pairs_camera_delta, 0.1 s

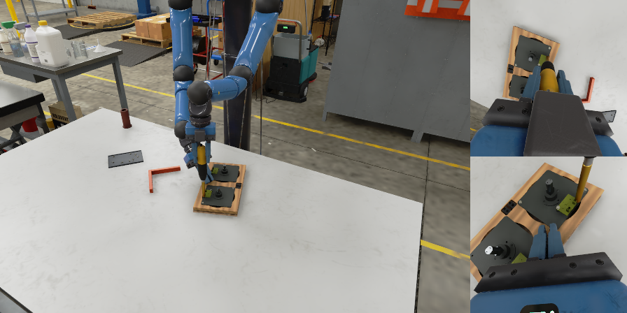R -104 90 1220, 46 88 -13, -79 33 -52, 8. L -113 7 1058, -1 91 41, -100 0 -3, 31. Base. Camera 791, 1 -83 -55

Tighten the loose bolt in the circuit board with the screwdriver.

R: position x=+0 y=+4 z=+4 rotation rx=+0.5 ry=-0.2 rz=+0.2 grip=+1 | L: position x=+1 y=+1 z=+0 rotation rx=+0.7 ry=+0.4 rz=-0.4 grip=-31 | base forward=+0 left=+0 turn_left=+0.0
